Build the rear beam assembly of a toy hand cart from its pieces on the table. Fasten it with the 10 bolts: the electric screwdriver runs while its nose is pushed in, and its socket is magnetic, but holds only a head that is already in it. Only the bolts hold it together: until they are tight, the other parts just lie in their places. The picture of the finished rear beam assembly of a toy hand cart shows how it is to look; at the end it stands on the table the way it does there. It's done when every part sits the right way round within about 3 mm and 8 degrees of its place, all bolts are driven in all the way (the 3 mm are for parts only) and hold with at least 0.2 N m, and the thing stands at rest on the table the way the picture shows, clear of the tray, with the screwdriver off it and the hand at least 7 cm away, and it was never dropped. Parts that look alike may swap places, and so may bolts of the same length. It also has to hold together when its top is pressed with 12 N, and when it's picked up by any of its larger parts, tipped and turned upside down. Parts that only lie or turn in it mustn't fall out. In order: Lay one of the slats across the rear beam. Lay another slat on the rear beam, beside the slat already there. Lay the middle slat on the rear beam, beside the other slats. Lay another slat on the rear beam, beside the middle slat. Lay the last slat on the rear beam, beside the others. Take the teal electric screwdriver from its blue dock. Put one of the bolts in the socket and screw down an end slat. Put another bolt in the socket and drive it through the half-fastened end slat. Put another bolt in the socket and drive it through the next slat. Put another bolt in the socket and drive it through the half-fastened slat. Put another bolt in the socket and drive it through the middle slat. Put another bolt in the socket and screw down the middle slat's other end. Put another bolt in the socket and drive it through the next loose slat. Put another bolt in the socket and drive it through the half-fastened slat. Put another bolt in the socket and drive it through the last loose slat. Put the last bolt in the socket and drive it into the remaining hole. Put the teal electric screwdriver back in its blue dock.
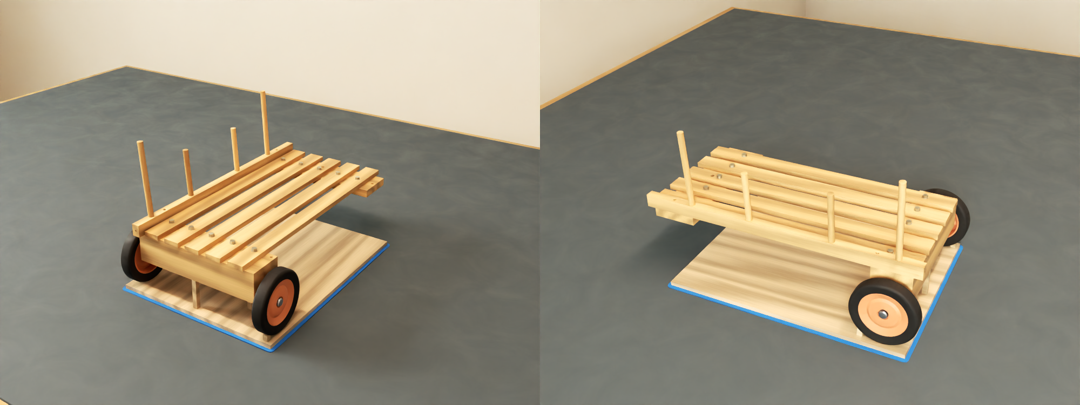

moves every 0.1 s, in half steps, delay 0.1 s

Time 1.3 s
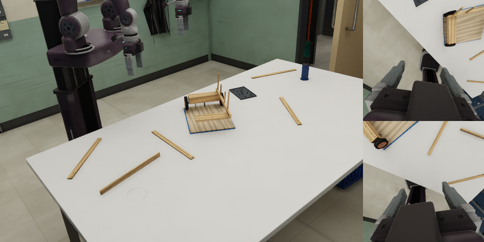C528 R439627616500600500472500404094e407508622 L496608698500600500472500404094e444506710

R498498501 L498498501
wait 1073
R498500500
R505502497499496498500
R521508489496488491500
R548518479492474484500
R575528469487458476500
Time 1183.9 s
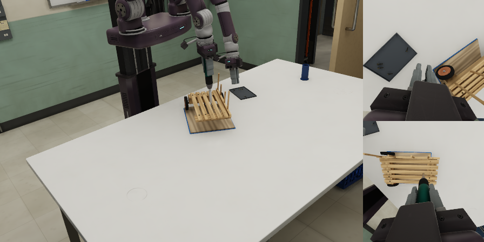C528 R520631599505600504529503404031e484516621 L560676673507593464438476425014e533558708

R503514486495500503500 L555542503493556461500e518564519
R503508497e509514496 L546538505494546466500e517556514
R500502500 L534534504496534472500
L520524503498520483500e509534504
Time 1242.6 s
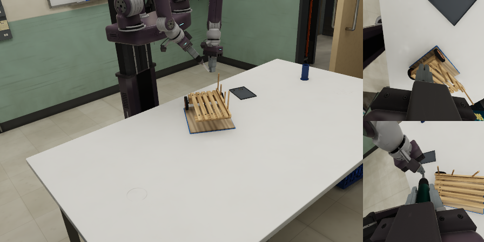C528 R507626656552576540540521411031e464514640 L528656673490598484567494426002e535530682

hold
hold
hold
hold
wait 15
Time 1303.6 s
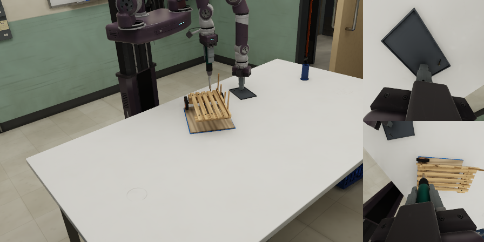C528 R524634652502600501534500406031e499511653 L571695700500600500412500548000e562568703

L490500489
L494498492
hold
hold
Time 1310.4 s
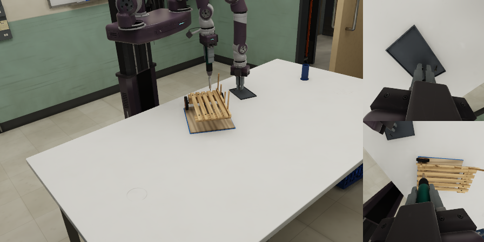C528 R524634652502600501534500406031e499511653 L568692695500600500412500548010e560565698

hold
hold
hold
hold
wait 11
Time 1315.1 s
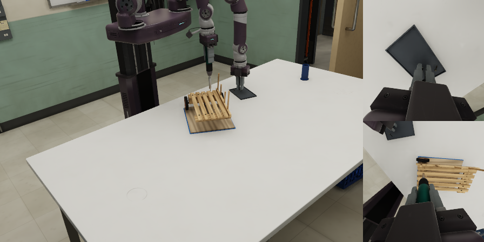C528 R524634652502600501534500406031e499511653 L568692695500600500412500548010e560565698

L499508504
L499508504
L498508501
L496508501
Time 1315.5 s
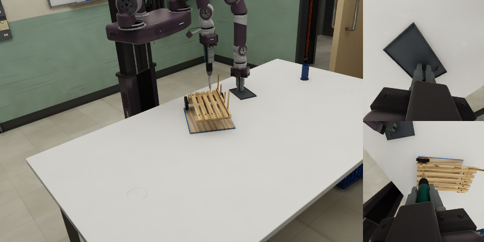C528 R524634652502600501534500406031e499511653 L568694696500600500412500548010e560567699

L496508499
L498506500
hold
L498500500
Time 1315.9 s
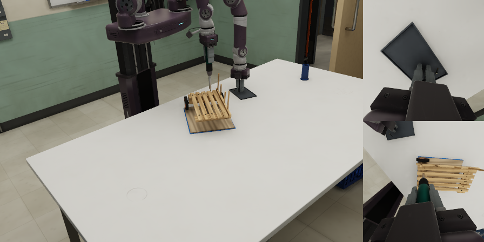C528 R524634652502600501534500406031e499511653 L568696696500600500412500548010e560569699

L498500500
L498500501
L498500501
hold
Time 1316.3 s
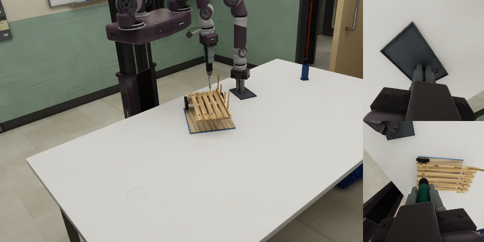C528 R524634652502600501534500406031e499511653 L568697696500600500412500548010e560570699

hold
hold
hold
hold
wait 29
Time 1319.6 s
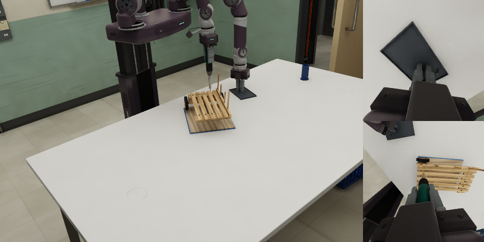C528 R524634652502600501534500406031e499511653 L568697696500600500412500548010e560570699

hold
hold
hold
hold
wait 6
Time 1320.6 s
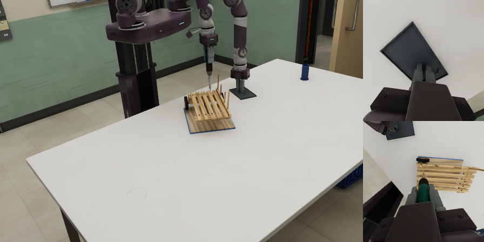C528 R524634652502600501534500406031e499511653 L568697696500600500412500548010e560570699

hold
hold
hold
hold
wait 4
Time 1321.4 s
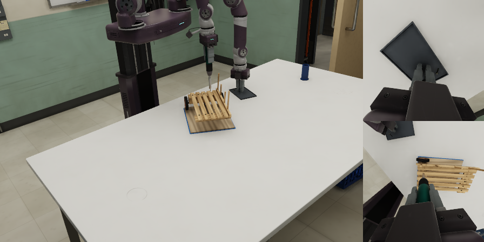C528 R524634652502600501534500406031e499511653 L568697696500600500412500548010e560570699

hold
hold
hold
hold
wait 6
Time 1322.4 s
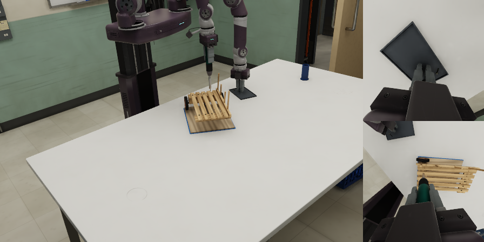C528 R524634652502600501534500406031e499511653 L568697696500600500412500548010e560570699

hold
hold
hold
hold
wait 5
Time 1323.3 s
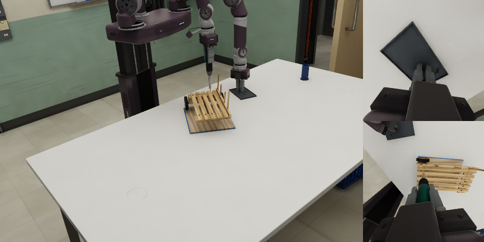C528 R524634652502600501534500406031e499511653 L568697696500600500412500548010e560570699

hold
hold
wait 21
R494498499
R491500496
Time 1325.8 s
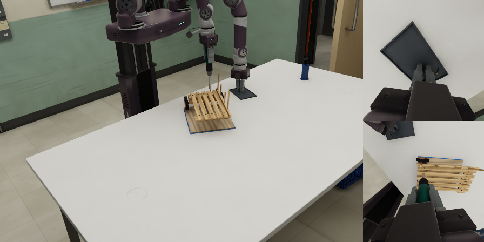C528 R524634652502600501534500406031e499511653 L568697696500600500412500548010e560570699

R489502495
R492504498
R496504499
R498504500
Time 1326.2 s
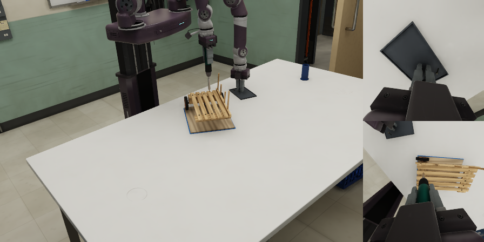C528 R523635651502600501534500406031e500511652 L568697696500600500412500548010e560570699

R496502499
R496502501
hold
R498500501
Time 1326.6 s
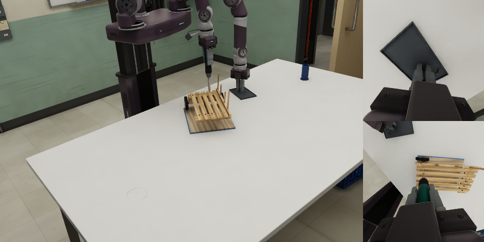C528 R523637651502600501534500406031e501512652 L568697696500600500412500548010e560570699

R498500501
R498500500
R498500500
R496500499
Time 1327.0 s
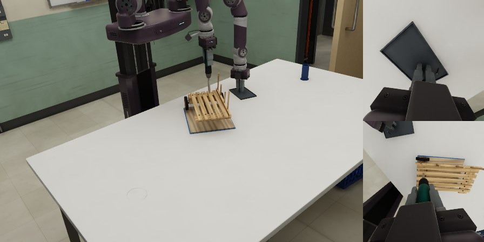C528 R523637651502600501534500406031e501513652 L568697696500600500412500548010e560570699

R498496500
R498494500
hold
hold
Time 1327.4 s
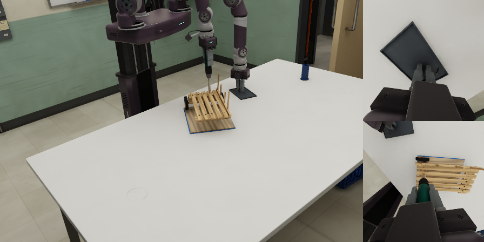C528 R523637651502600501534500406031e501513652 L568697696500600500412500548010e560570699

hold
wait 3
R496498501
hold
R494498499
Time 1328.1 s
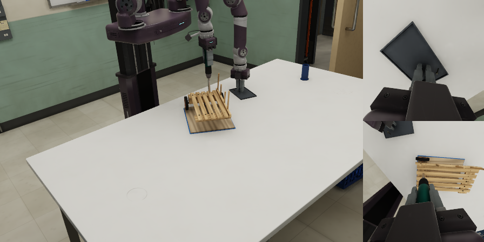C528 R523638651502600501534500406031e501513652 L568697696500600500412500548010e560570699

R497498497
R499498498
R500496500
R500496500
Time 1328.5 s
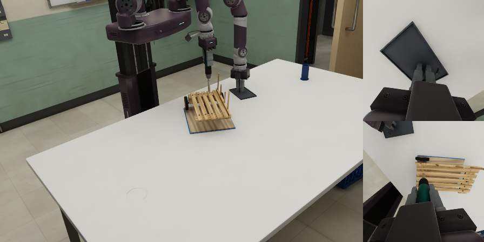C528 R523638651502600501534500406031e501513652 L568697696500600500412500548010e560570699

R500496502
R499496504
R497496503
R495498503
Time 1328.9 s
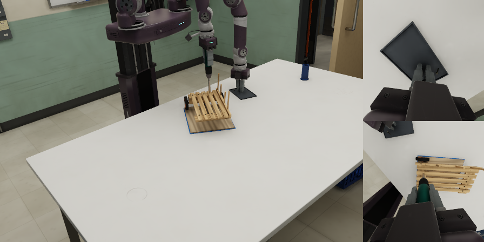C528 R523638651502600501534500406031e501513652 L568697696500600500412500548010e560570699

hold
R496496501
R494496499
hold
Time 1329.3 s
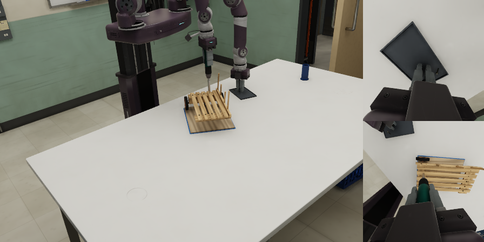C528 R522638651502600500534500406031e501513653 L568697696500600500412500548010e560570699

R497498497
hold
hold
R498496500
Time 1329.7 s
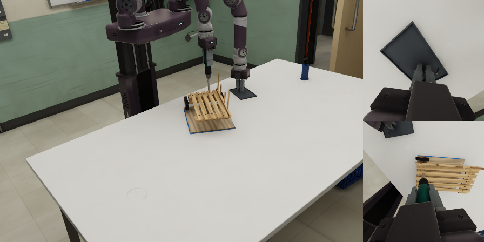C528 R522638651502600501534500406031e501513652 L568697696500600500412500548010e560570699

hold
hold
R498498501
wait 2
R498496500
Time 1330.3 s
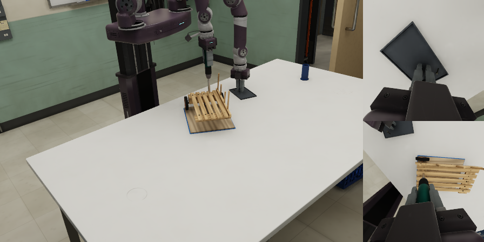C528 R523638651502600501534500406031e501513652 L568697696500600500412500548010e560570699

hold
R498500500
R498506500
R498506500
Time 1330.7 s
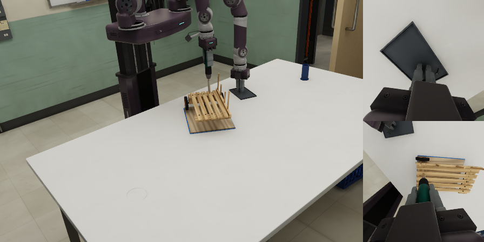C528 R523638651502600501534500406031e501514652 L568697696500600500412500548010e560570699

R498506501
R496506501
R496508501
hold
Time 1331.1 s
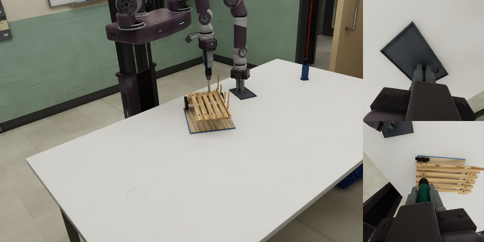C528 R523640651502600500534500406031e502515652 L568697696500600500412500548010e560570699

hold
hold
hold
R498504500
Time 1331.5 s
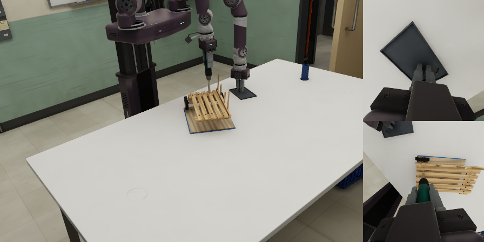C528 R523640651502600501534500406031e503515652 L568697696500600500412500548010e560570699

R498506500
hold
R496504501500502500500
hold
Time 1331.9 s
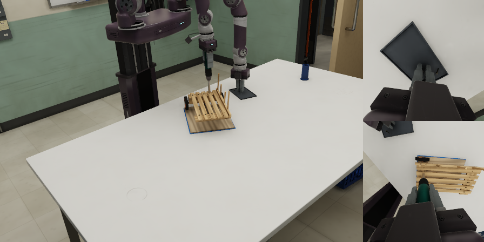C528 R523640651502600501534500406031e503516652 L568697696500600500412500548010e560570699

hold
R496506499
hold
hold
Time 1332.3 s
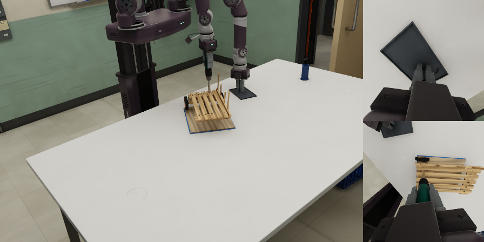C528 R523641651502600501533500406031e503516652 L568697696500600500412500548010e560570699

R496504501
hold
hold
hold
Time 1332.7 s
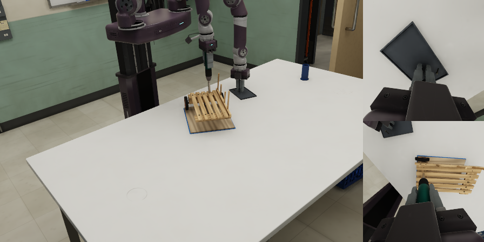C528 R523641651502600501533500406031e503516652 L568697696500600500412500548010e560570699

R498506501
hold
hold
R496504499
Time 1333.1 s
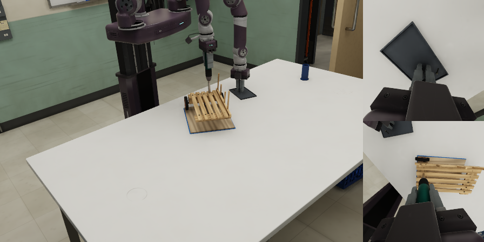C528 R523641651502600500533500406031e503516652 L568697696500600500412500548010e560570699

R496504499
hold
hold
R496506501
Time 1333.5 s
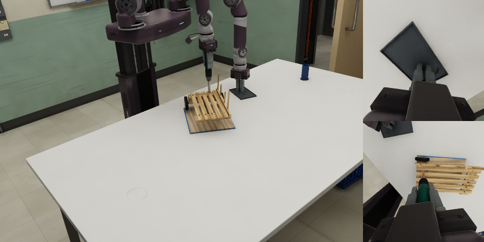C528 R523641651502600501533500406031e503516652 L568697696500600500412500548010e560570699

R496506501500502500500
hold
hold
hold
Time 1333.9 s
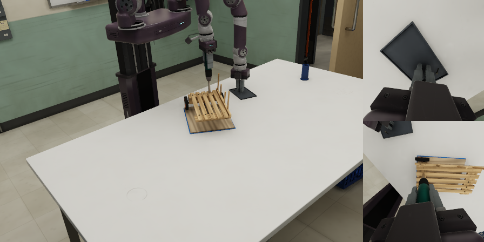C528 R523641651502600500533500405030e503516652 L568697696500600500412500548010e560570699

hold
hold
R496506499
hold
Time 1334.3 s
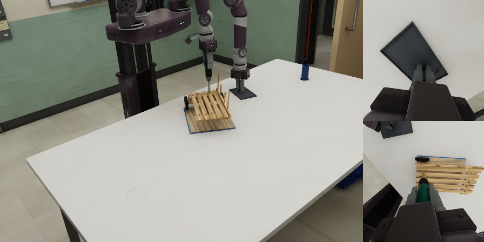C528 R523641651502600501533500405031e503516652 L568697696500600500412500548010e560570699

L498498500
hold
hold
hold
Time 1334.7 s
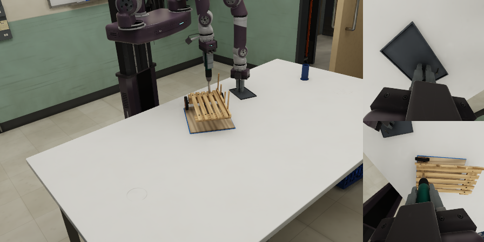C528 R523641651502600501534500406031e503516652 L568697696500600500412500548010e560570699

hold
hold
hold
hold
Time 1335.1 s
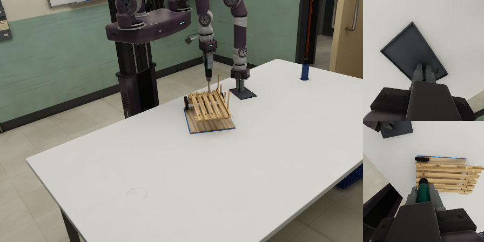C528 R523641651502600501533500405031e503516652 L568697696500600500412500548010e560570699

hold
Re479516501
hold
L496498501500500500497
